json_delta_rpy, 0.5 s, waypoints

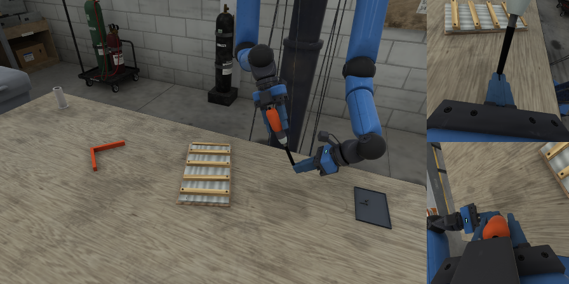R 497 54 210, 36 45 -82, 1 -88 -47, 39. L 498 143 77, 0 -77 -64, -100 0 1, 2. Base. Camera 1239 183 665, -74 -35 -58, -43 90 1

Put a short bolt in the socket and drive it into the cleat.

{"right": {"position": {"x": -1.0, "y": -0.7, "z": 0.7}, "rotation": {"roll": 0.0, "pitch": 0.0, "yaw": -0.1}, "grip": 0.01}, "left": {"position": {"x": 0.2, "y": -0.9, "z": 1.9}, "rotation": {"roll": -0.2, "pitch": -0.1, "yaw": -0.1}, "grip": 0.18}, "base": {"forward": 0.0, "left": 0.1, "turn_left": 0.0}}
